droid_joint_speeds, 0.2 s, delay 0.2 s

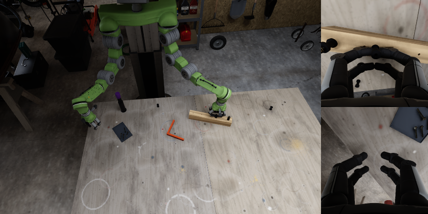R joints 20 13 66 32 123 144 43, 560 -370 137, 0 -1 -100, 50 87 -1, 28, tips 18 -22 147, 18 22 147, -18 22 147, -18 -22 147. L joints 37 16 53 33 47 -129 90, 495 508 61, -1 -2 -100, -17 -99 2, 7, tips 18 13 131, 18 -10 131, -18 -7 130, -18 7 130. Torso joints 649. Base. Camera 1276 146 1286, -59 -3 -81, 4 100 -7

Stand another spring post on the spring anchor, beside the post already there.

[0.00, 0.00, 0.00, 0.00, 0.00, 0.00, 0.00, 0.78, 0.000, 0.000, 0.000, 0.000, 0.000, 0.000, 0.000, 0.000, 0.000, 0.000, 0.000, 0.000, 0.00, 0.00, 0.00, 0.00, 0.00, 0.00, 0.00, 0.90, 0.000, 0.009, 0.002, 0.000, -0.016, -0.006, 0.000, -0.010, 0.001, 0.000, 0.010, 0.001, 0.000, 0.000, 0.000, 0.00]
